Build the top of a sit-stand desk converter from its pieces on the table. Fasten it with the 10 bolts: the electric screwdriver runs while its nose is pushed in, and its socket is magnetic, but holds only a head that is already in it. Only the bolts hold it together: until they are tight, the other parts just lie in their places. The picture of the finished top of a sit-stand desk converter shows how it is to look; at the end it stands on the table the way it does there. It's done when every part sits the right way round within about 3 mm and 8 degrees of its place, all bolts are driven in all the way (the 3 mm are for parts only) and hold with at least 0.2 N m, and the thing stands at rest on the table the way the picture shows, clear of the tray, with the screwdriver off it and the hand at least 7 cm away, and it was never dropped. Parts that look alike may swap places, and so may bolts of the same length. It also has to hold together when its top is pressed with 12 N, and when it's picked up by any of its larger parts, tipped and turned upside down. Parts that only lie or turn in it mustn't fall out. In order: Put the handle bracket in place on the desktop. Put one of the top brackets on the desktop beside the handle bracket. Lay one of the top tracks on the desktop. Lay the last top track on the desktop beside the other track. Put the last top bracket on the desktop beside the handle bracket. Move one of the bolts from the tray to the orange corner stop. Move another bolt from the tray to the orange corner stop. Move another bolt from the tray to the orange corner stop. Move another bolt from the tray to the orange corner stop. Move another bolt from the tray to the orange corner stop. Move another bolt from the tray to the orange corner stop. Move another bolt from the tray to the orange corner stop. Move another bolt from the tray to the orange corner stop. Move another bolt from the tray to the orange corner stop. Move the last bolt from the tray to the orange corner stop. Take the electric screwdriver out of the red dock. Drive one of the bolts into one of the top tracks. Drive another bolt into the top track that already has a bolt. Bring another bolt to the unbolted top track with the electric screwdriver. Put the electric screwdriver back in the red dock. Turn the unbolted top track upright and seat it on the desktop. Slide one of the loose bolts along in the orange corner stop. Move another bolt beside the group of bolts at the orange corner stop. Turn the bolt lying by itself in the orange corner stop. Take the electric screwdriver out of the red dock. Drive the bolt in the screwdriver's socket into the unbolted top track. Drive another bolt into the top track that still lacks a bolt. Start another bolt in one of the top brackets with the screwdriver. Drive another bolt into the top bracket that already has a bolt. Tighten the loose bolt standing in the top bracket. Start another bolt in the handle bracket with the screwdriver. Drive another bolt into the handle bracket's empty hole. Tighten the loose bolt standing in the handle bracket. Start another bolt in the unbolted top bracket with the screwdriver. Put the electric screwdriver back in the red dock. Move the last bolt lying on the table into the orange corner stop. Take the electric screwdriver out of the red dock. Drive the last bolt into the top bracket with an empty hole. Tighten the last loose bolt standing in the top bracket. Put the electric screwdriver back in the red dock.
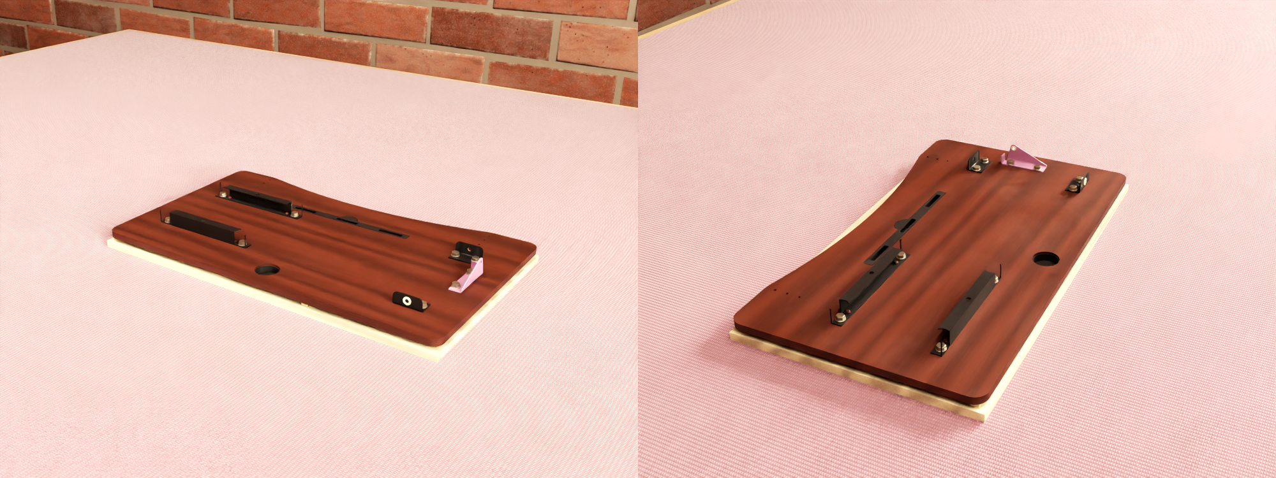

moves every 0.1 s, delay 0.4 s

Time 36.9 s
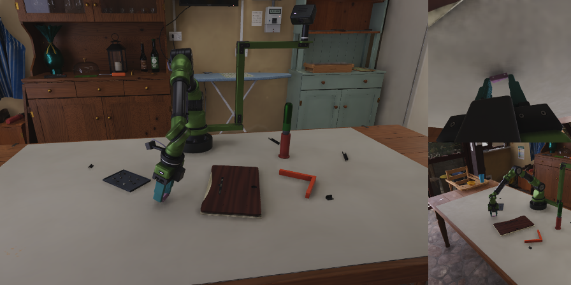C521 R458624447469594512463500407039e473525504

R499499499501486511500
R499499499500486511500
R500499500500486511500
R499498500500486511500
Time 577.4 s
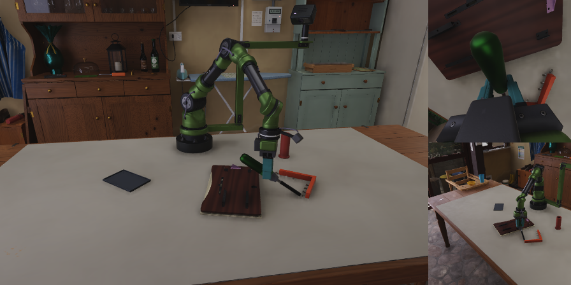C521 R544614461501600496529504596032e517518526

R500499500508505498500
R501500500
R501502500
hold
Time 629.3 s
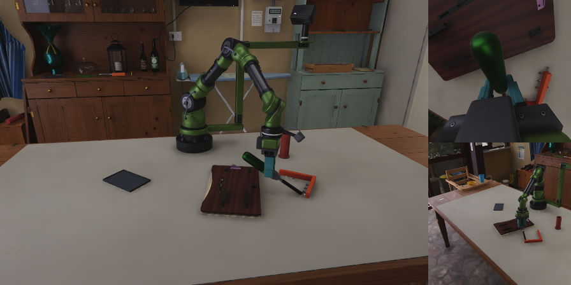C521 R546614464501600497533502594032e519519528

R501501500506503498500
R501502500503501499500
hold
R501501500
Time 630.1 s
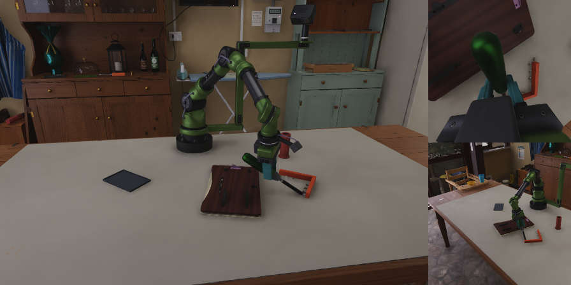C521 R547614464512597522544475586032e516525517

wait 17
R501500500
R503500499
R503500499
R503500499
R503500499
R503500500
hold
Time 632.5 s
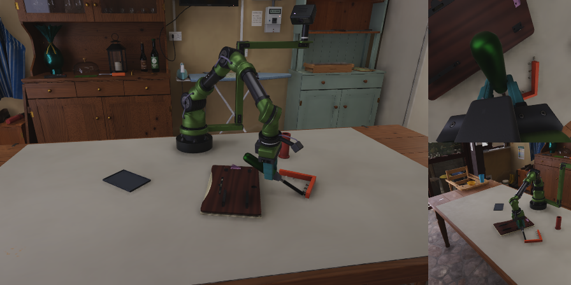C521 R547614463512597522544475586032e516525517

R501499500
R501498500
hold
R501498500
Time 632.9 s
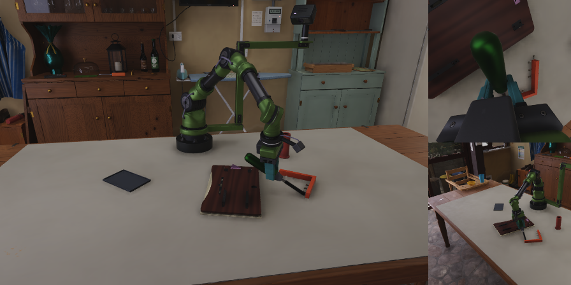C521 R548614463512597522544475586032e516526516

hold
R500498499
R500498499
hold
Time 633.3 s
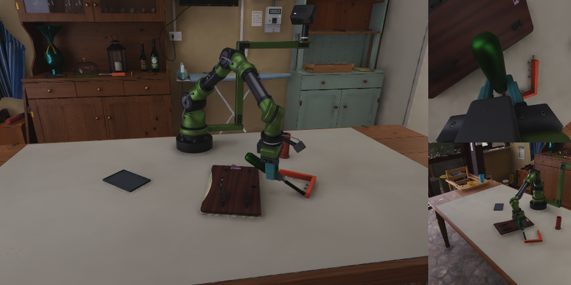C521 R549614463511597522544475586032e517526517

R499499500
R497500501
R496500501
R495500501500501500500
R496499501
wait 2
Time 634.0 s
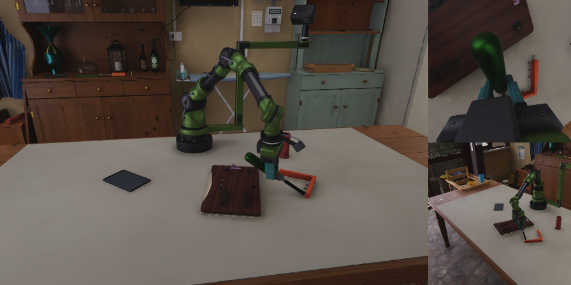C521 R548614463511597522544475586032e516526517

hold
hold
hold
hold
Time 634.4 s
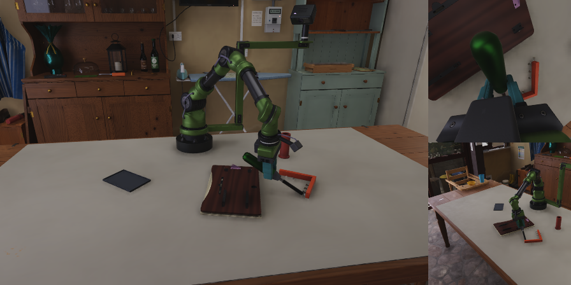C521 R547614464512597522545475586032e516525517

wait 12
R500499502498500501500
R501499504495501502500
R503499505492501504500
R503499506490501505500
R502499506491501504500
R502500505493501503500
R502500502
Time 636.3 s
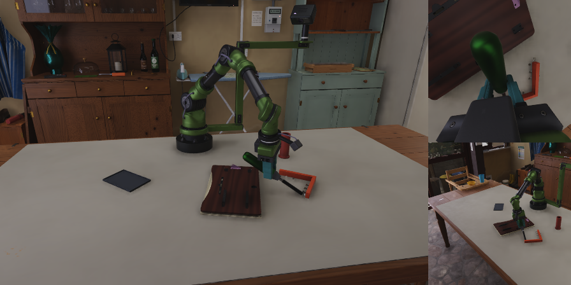C521 R547614465511598518546479586032e516523519

R502501501
R500501500
R500501500
hold
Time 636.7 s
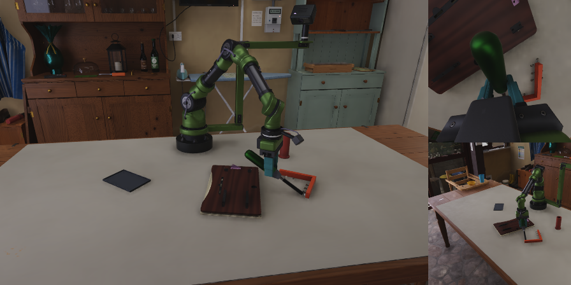C521 R548614467505600505548494588032e519519527

hold
hold
hold
hold
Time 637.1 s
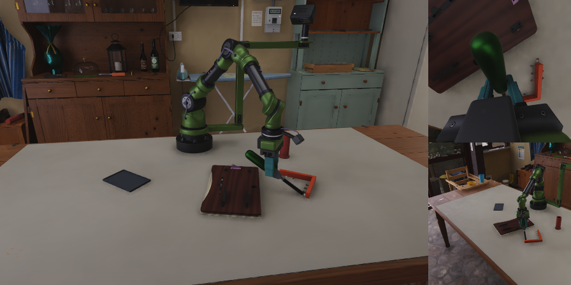C521 R548614467505600504548494588032e519519527

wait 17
R501500500
R502500499
R503500499
R503500499
R503500499
R502500499
R502499500
hold
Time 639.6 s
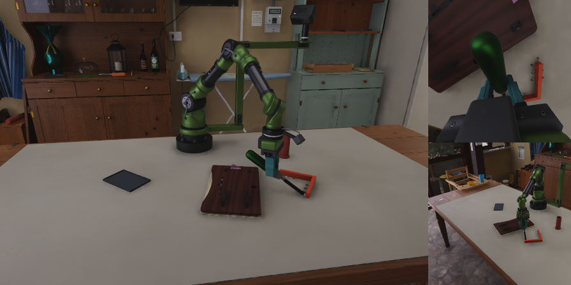C521 R549614467505600504548494588032e519519527

R501499499
R501498499
hold
R501498500
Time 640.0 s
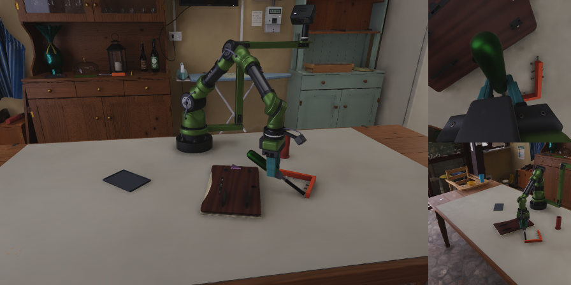C521 R550614466504600504548494587032e520520527

hold
R501498499
hold
R500499500
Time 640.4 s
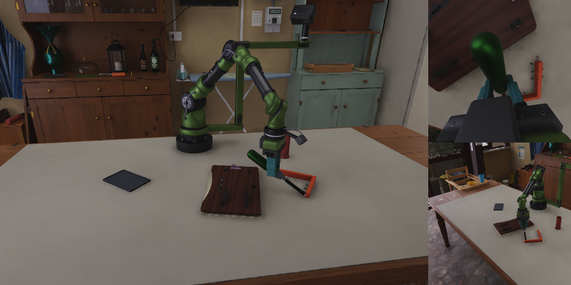C521 R550614466504600505548494588032e520520527

R498500501499501499500
R496500502
R495499502
R496499502
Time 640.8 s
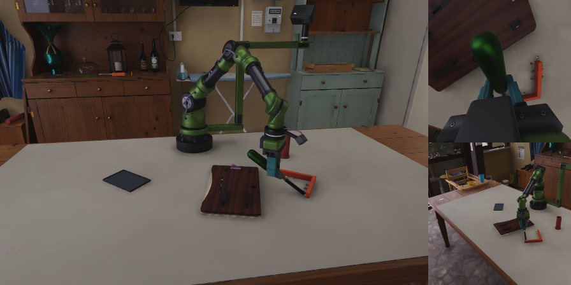C521 R550614466504600505548494588032e520520527

hold
hold
hold
hold
